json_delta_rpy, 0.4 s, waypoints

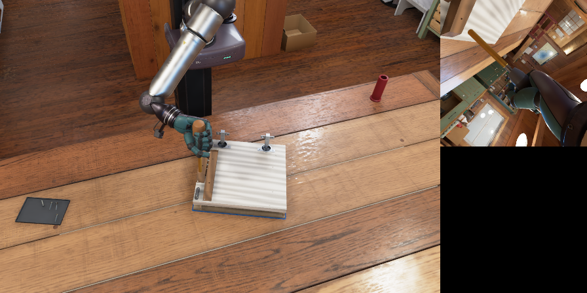R 668 -152 269, 100 -1 -6, -1 97 -24, 0, tips 35 63 103, 20 37 69, 5 35 71, -9 28 70, -21 27 69. Base. Camera 1362 -338 1087, -64 21 -74, 31 95 1

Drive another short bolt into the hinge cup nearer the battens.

{"arm": {"position": {"x": -90.1, "y": 50.9, "z": -1.9}, "rotation": {"roll": -0.2, "pitch": 0.6, "yaw": 0.1}, "thumb": {"thumb_x": -0.8, "thumb_y": 1.9, "thumb_z": -1.1}, "index": {"index_x": 1.0, "index_y": 7.6, "index_z": -12.2}, "middle": {"middle_x": -1.2, "middle_y": 7.7, "middle_z": -14.8}, "ring": {"ring_x": -1.4, "ring_y": 14.0, "ring_z": -21.0}, "little": {"little_x": -2.6, "little_y": 13.1, "little_z": -20.9}}, "base": {"forward": -0.3, "left": 0.1, "turn_left": 0.0}}
